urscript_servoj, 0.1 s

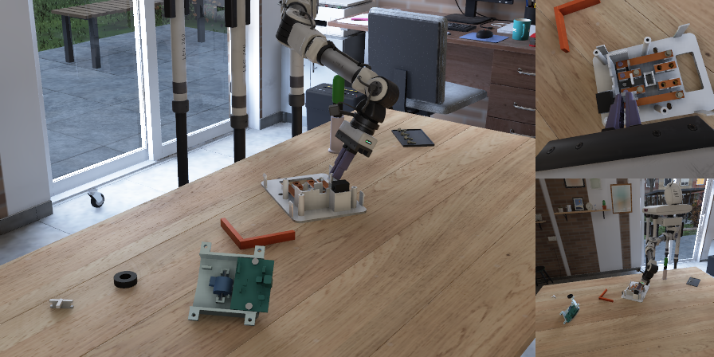R joints 61 90 -110 51 75 -86 115, 716 -497 84, -27 -42 -87, -85 53 1, 5. Torso joints 661. Base. Camera 1671 -1985 779, -57 73 -37, 79 62 0
servoj([1.0683, 1.5692, -1.9279, 0.8969, 1.3120, -1.5091, 2.0057])
rq_move(243)
set_torso([0.661])
set_base([0.000, 0.000, 0.0000])

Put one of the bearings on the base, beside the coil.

servoj([1.0645, 1.5630, -1.9297, 0.8888, 1.3096, -1.5061, 2.0037])
rq_move(254)
set_base([0.000, 0.000, -0.0001])
